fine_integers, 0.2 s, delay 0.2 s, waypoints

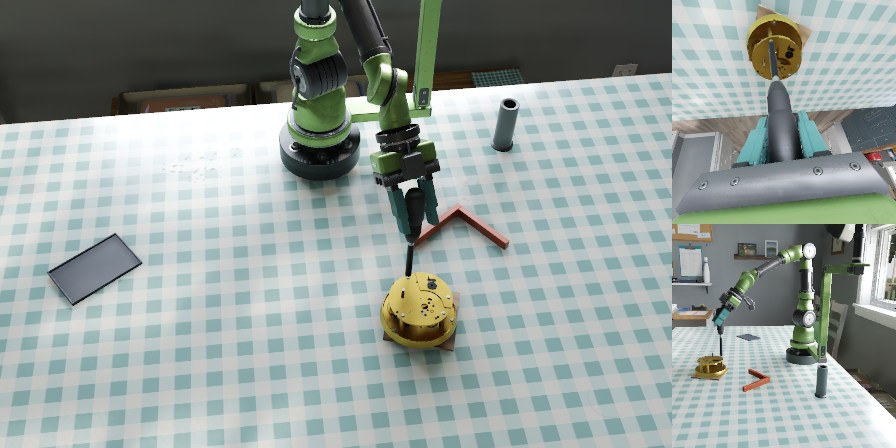R 405 121 988, 59 17 -79, -26 97 2, 39. Camera 1229 -98 1974, -64 7 -76, 11 99 0
40517,12091,98841,-3133,24704,1359,3900

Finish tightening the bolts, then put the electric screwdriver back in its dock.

40518,12087,97914,-3209,24723,1388,2902
